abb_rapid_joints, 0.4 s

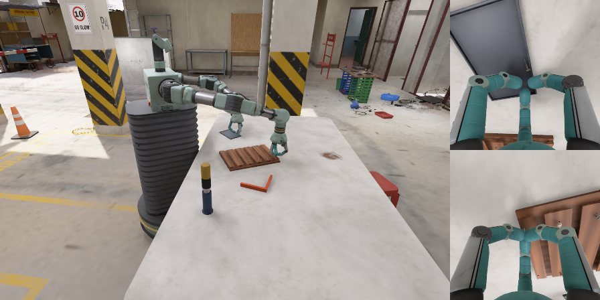R joints 87 49 -113 49 -98 83 21, 563 -523 33, -1 0 -100, -67 74 0, 0, tips 0 -8 131, 5 3 130, -6 4 131. L joints 84 -7 -106 68 -115 87 79, 497 -107 17, -1 -1 -100, 88 48 -1, 12, tips 0 14 132, 12 -7 133, -12 -7 132. Torso joints 318. Base. Camera -172 -1520 702, 33 82 -47, 93 -38 0
T_ROB_R: MoveAbsJ [87.5,49.4,-113.2,48.5,-98.2,83.2,20.6], vmax, fine, tool0;
T_ROB_R: g_MoveTo 0.0;
T_ROB_R: Set_thumb [0.0,-8.3,131.0];
T_ROB_R: Set_index [5.3,3.1,130.4];
T_ROB_R: Set_middle [-5.7,3.5,130.6];
T_ROB_L: MoveAbsJ [84.0,-6.5,-106.3,67.9,-114.9,86.9,78.8], vmax, fine, tool0;
T_ROB_L: g_MoveTo 12.1;
T_ROB_L: Set_thumb [0.0,14.1,132.3];
T_ROB_L: Set_index [11.8,-7.0,132.8];
T_ROB_L: Set_middle [-12.4,-7.2,132.5];
Set_torso [317.8];
Set_base [0.0,0.0,0.0];

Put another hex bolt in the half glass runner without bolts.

T_ROB_R: MoveAbsJ [88.2,49.7,-113.3,49.1,-98.5,83.7,20.7], vmax, fine, tool0;
T_ROB_R: Set_thumb [0.0,-4.2,129.1];
T_ROB_R: Set_index [-0.3,-0.3,125.9];
T_ROB_R: Set_middle [0.3,0.1,126.2];
T_ROB_L: MoveAbsJ [84.0,-6.5,-106.3,68.0,-114.9,86.9,78.8], vmax, fine, tool0;
T_ROB_L: Set_thumb [0.0,14.2,132.4];
T_ROB_L: Set_index [11.6,-7.0,132.9];
T_ROB_L: Set_middle [-12.5,-7.3,132.4];
